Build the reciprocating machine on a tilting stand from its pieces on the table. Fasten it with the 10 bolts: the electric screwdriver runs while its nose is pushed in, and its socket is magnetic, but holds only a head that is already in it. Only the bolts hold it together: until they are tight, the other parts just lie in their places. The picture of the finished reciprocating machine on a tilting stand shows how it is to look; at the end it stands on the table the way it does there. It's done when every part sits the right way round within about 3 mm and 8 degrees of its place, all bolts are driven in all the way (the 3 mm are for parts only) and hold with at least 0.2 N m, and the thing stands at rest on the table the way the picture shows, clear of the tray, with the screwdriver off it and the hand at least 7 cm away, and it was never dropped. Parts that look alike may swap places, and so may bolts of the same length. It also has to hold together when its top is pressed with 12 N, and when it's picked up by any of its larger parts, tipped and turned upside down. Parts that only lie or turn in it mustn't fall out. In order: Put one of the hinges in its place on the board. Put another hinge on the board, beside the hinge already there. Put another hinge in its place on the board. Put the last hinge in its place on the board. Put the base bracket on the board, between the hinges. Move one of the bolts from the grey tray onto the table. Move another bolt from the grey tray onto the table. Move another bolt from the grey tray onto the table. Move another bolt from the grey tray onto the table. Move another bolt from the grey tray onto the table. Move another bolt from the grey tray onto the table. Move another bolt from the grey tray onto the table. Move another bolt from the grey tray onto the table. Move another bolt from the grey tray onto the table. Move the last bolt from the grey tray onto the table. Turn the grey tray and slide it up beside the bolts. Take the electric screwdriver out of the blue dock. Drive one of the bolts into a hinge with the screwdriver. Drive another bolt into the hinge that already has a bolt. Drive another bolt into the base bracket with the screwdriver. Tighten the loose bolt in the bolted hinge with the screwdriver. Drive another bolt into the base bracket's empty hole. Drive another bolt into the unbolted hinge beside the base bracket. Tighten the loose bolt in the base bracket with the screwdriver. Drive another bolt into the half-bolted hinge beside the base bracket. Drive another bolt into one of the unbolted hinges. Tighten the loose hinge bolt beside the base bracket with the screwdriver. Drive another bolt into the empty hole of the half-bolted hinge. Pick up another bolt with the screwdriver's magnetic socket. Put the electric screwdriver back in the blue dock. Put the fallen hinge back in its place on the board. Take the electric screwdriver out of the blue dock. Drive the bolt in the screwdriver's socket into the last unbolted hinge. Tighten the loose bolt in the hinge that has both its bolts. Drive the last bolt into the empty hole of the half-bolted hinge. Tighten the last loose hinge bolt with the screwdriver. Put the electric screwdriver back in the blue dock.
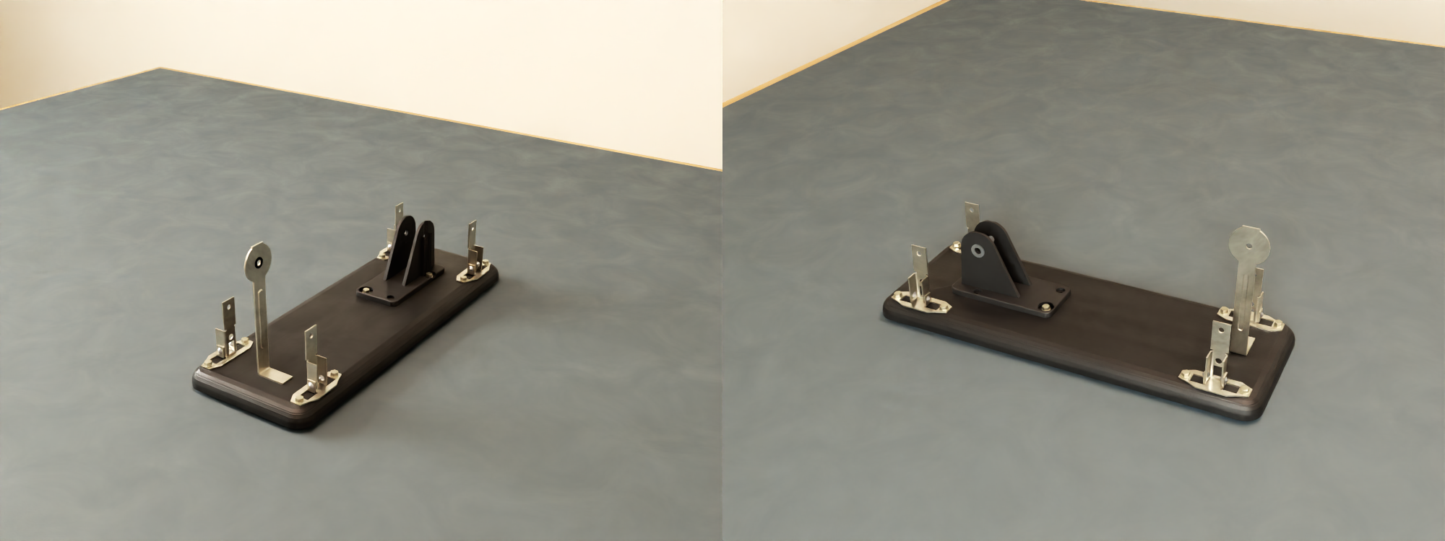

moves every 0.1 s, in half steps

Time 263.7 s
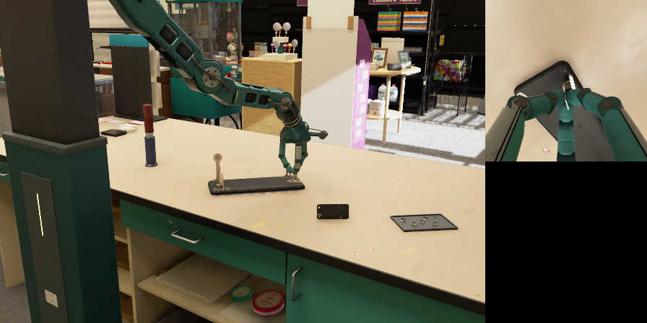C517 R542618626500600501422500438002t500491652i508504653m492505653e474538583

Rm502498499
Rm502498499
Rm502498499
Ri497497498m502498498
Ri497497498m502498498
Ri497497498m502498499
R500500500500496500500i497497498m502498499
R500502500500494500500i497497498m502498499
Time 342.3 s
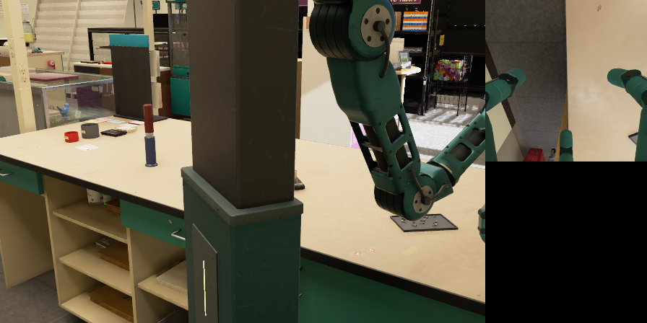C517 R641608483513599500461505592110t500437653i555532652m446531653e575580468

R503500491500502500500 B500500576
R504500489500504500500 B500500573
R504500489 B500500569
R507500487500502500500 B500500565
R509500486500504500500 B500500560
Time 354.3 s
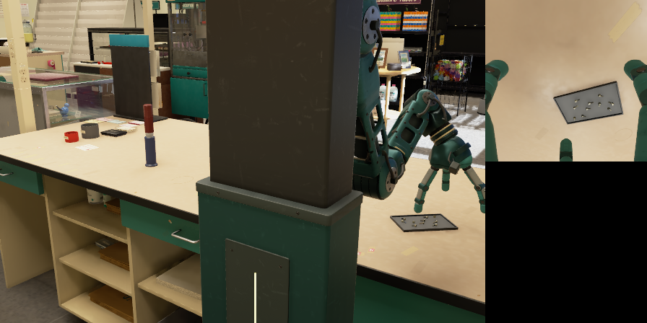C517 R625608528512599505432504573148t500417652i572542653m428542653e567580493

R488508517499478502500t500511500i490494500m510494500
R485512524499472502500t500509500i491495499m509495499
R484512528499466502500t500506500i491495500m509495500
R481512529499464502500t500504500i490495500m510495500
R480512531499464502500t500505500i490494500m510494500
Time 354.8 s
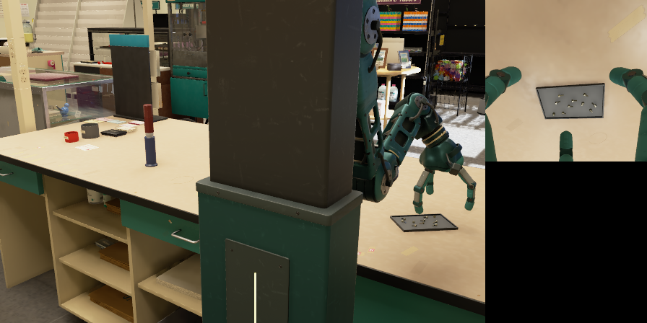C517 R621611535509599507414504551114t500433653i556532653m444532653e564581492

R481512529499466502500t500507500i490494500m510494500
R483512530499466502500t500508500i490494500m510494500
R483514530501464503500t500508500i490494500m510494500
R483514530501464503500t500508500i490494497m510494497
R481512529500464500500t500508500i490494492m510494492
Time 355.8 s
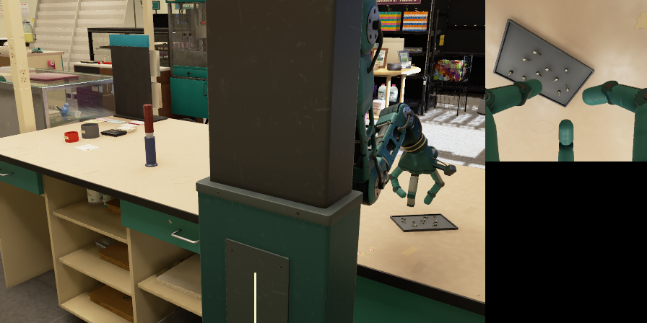C517 R611617550500600509400501491050t500459648i525515637m474515637e560583492

R484510526501468503500t500511490i490494499m510494499
R488514521501476503500t500509495i495497500m505497500
R493522514500484500500t500507499i496498500m504498500
R496518505t500505500i498499500m502499500
Rt500504500m502499500
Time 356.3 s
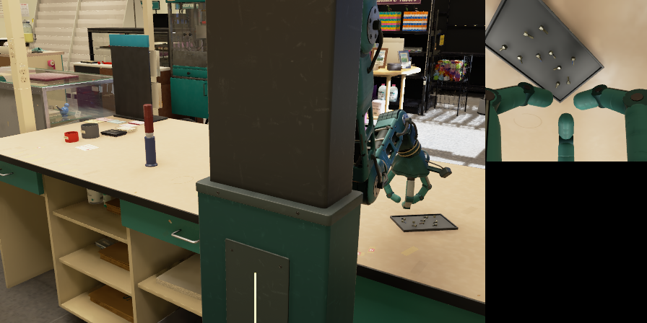C517 R608622555497600508405499468025t500475637i516509636m484509637e559583492

R500502500502500501500t500506500
Rt500506500
Rt500505500
Rt500501499i497498499m503498499
Rt500502498i494497497m506497497
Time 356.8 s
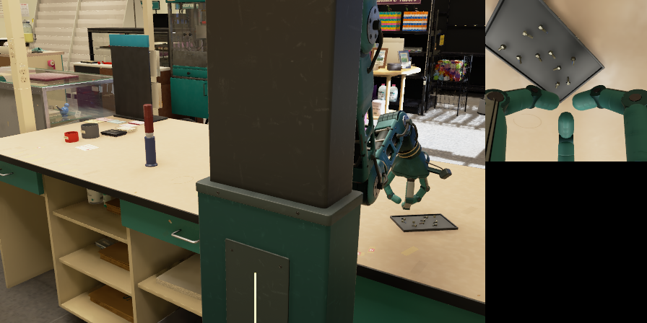C517 R608622556496600509405499468018t500482636i515508636m486508636e559583492

Rt500501500i500500501m499500500
Ri502501501m498501501
hold
hold
hold
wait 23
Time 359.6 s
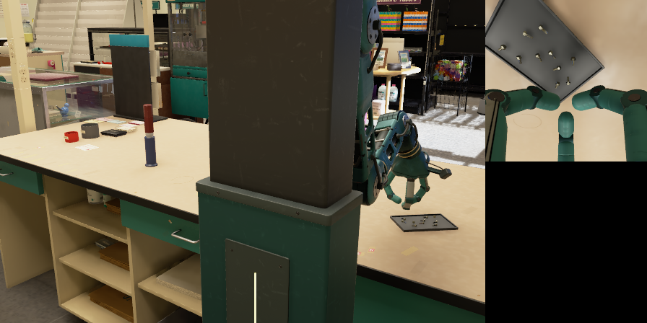C517 R608622555496600509405499468017t500483636i515508637m486508636e559583492

R500508500497498501500
R501526498497496501500
R503542499499494504500
R501550498498492506500
R501546498497494503500
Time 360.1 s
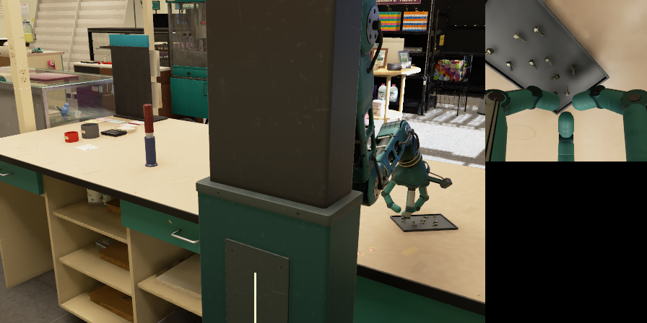C517 R608630555493600506407496464017t500483636i515508637m486508637e559583491

R500540500
R499528502500498500500
R497514501
hold
Rt500504501i497498501m504498501
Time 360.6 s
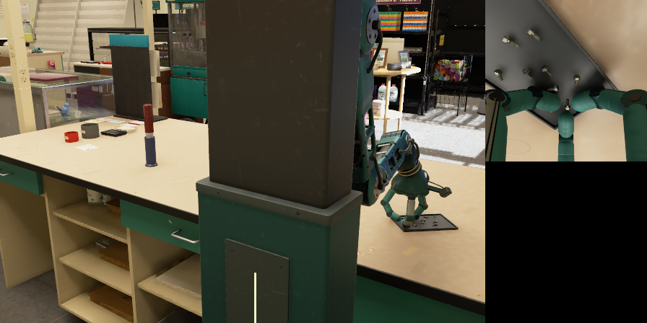C517 R608635555493600506407496463016t500484636i514508635m486508636e559583491

hold
Rt500504501i497498501
Rt500503501i497498501m504498500
Rt500503501i497498501m504497500
Rt500503501i497498501m504497500
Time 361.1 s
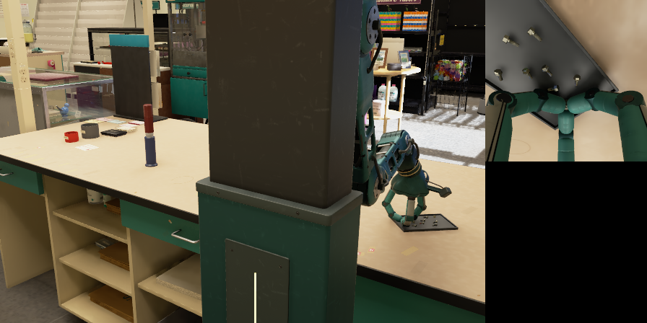C517 R608635555493600506407496463003t500490635i509505635m492505636e559583491

Rt500499501i501501501m501500500
Rt500500499i499499499m502499498
Rt500501499i498499498m503498497
Ri498499499
Rt500501500
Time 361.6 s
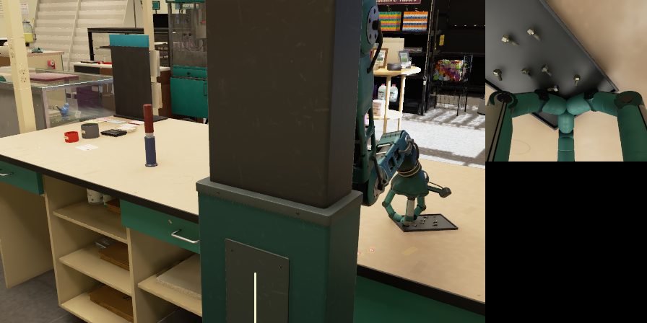C517 R608635555493600506407496463002t500491635i508505635m493504636e559583491

hold
hold
R496496499i497498499m504498498
R492476499499498502500t500502499m504498497
R474466501500490500500i496498498
R447472500499478497500
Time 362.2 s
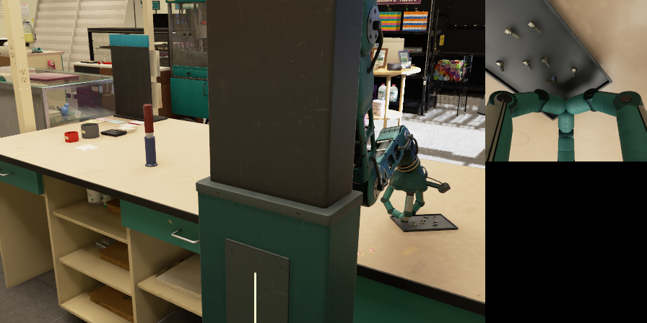C517 R606631555493600505409496460001t500491635i508505635m493504636e558583490

R428484500499468496500
R422490500499466496500
R422494500499466497500i497498498
R422498500497464497500m503498498
R422502500497464497500
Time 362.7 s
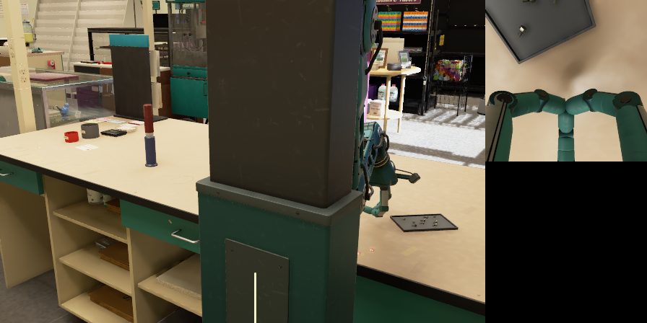C517 R588629555496600503423499436000t500491635i507504635m493504635e550586483

R421506502499466497500i498498498
R421510502499466497500t500503498i498498498
R425514501499466497500i498498498
R436518501499472497500i498498499m502498499
R451520500500480500500i498498499
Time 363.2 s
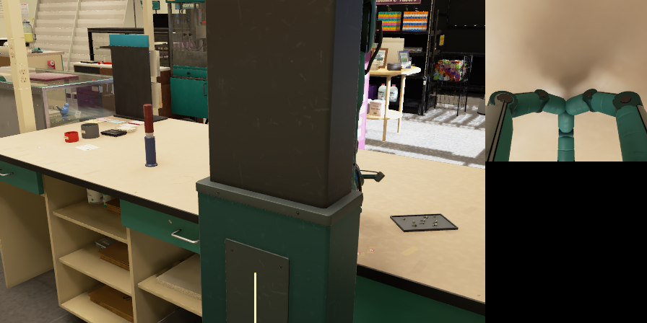C517 R567631555499600500447500415000t500491635i507504634m494503635e544588477

R470522500500488500500i498498499m502498499
R485526499500494500500i498498498m502498499
R496520501i498498498m501498499
R500510500i498497498m501498499
Ri498497499
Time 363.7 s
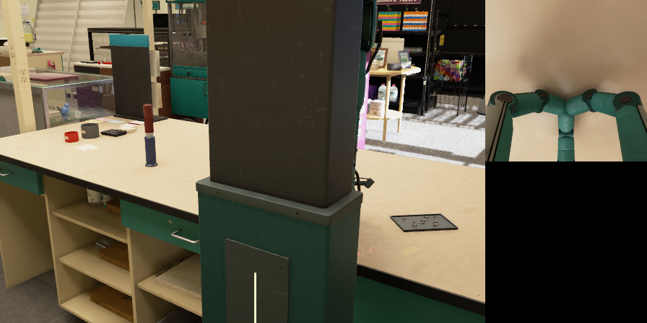C517 R561636555500600500454500411000t500491635i507504634m494503635e543588475

Ri498497499m501499500
Rt500503498i498497499m501498500
Rm501498500
Rm501498500
Rm501498500
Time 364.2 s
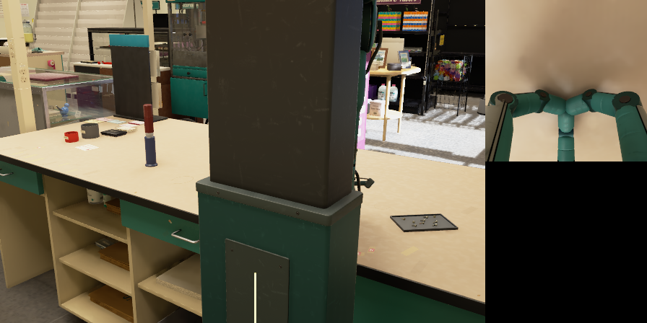C517 R561636555500600500454500411000t500492635i507504634m494503635e543588475

Rm501498500
Rm501498500
Rm500498501
Rm500498501
Ri498499499m500498501
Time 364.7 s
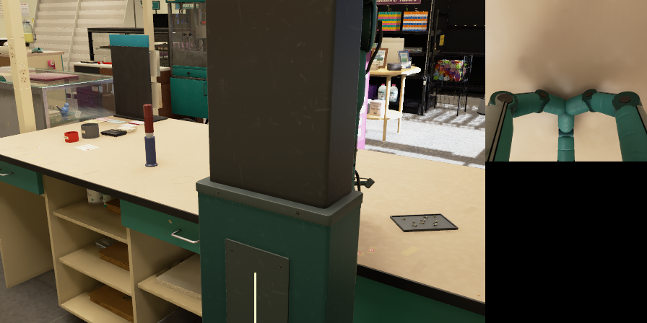C517 R561636555500600500454500411000t500492635i507504634m494503635e543588475

Rm500498501
Rm500498501
Rm500498501
Rm500498501
Rm500498501
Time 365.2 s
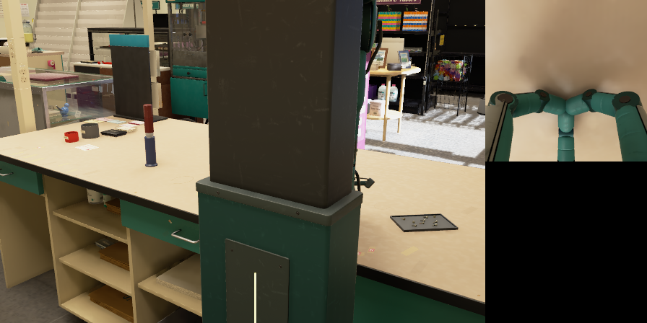C517 R561636555500600500454500411000t500492635i507504634m494503635e543588475

Rm500498501
Rm500498501
Rm500498501
Rm500498501
Rm500498501
Rm500498501
Rm500498501
Rm500498501
Rm500498501
Rm500498501
Rm500498501
Rm500498501
Rm500498501
Rt500501499i499499499m500499500
Rt500499500i501500500
Rm499501500
Rt500498500i502501500m498501500
Rt500497500i503501500m497502500
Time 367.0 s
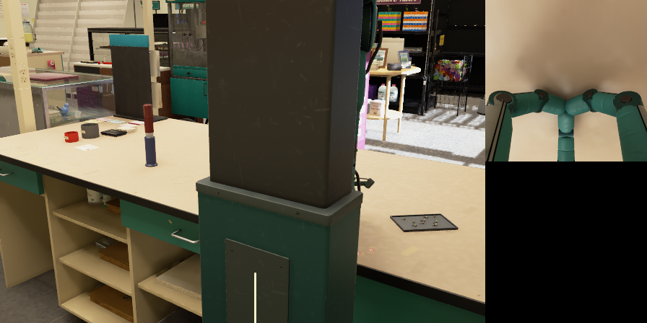C517 R562636555500600500454500411000t500490634i508504634m494503634e543588475

Rt500496501i504502501m496502501
Rt500495501m495503501
Ri502501501
Rt500496501m496502502
Ri501501501
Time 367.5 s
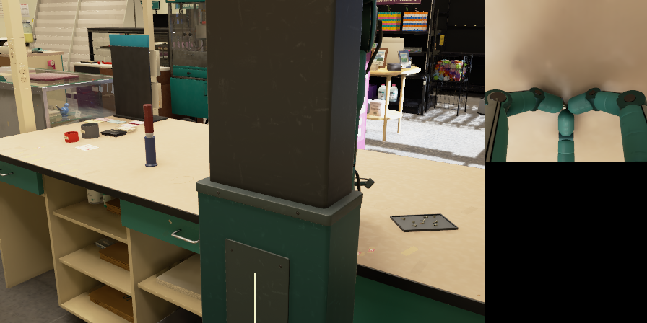C517 R562636555500600500454500411008t500486634i510506634m490506634e543588475

R504488501
R510468501500502500500t500497502i503501501m496502502
R537458504500510500500i503502501m496502501
R573464505500520500500t500499501i503502501
R598472505500526500500i502501501
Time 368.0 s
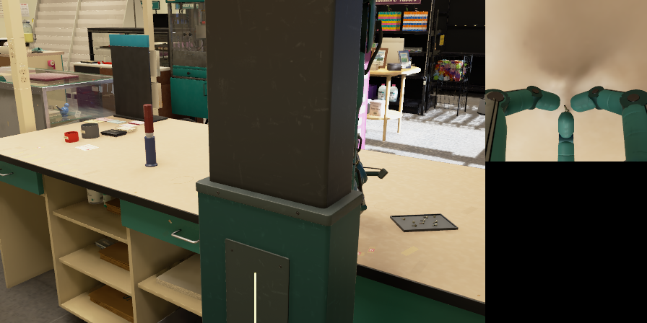C517 R569629556500600501447500415016t500483636i513508635m486508636e545588478

R606474506500528500500
R607474508498528499500
R605474508498528499500
R602474506501526498500
R597476507501526498500
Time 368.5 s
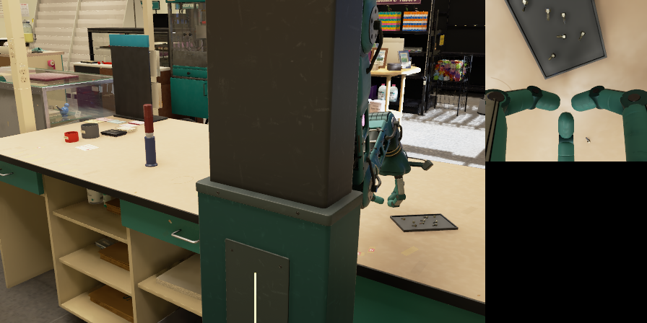C517 R600622558499600500426500433017t500483636i514508636m485509636e555584490

R579488505500522500500
R552504503500514500500
R525510502499506497500
hold
R500500500501500498500
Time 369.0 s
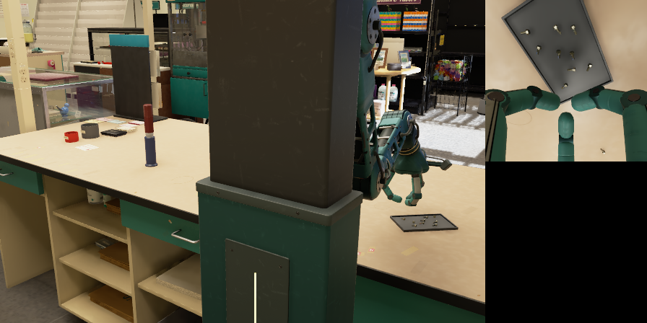C517 R610622559500600500420499440017t500483636i514508636m485509636e561581495

hold
hold
hold
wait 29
R500508500500502500500
R498526499500504500500
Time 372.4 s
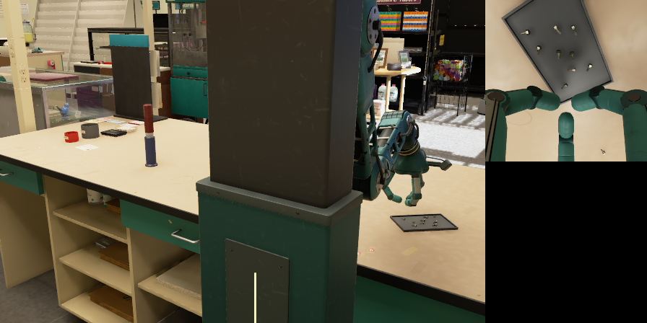C517 R610623559500600500420500440017t500483636i514508636m485509636e561581494

R498542499500506500500
R498550499500506500500
R500548500500506500500
R500540500
R500528500
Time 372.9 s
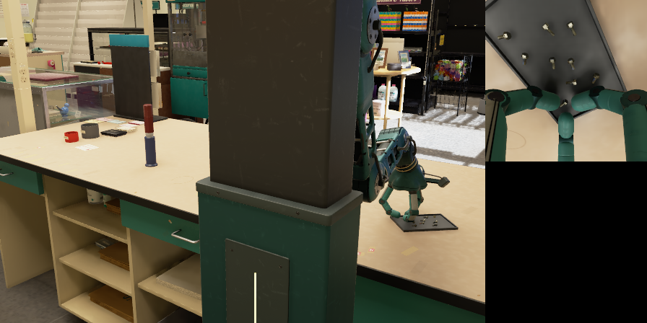C517 R610633559500600500417499444017t500483636i514508636m485509636e560582493

R498514499
hold
Rt500505501i496498501m502499502
hold
Rm502499502
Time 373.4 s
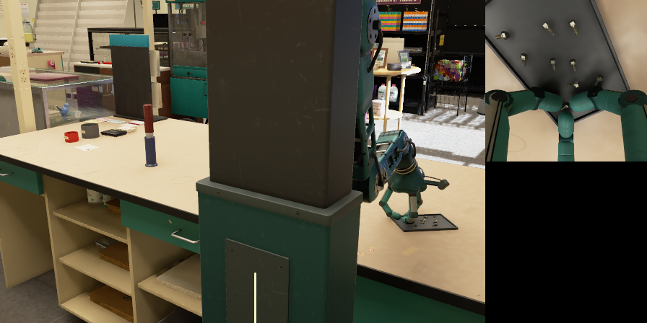C517 R610635559500600501417500444010t500487636i511507636m488507635e560582493

Rt500504500i496498500m503498501
Rt500504500i496498500m503498501
Rt500504500i496498500m503498501
Ri500500501m501499501
Rt500500499i498499499m501499499
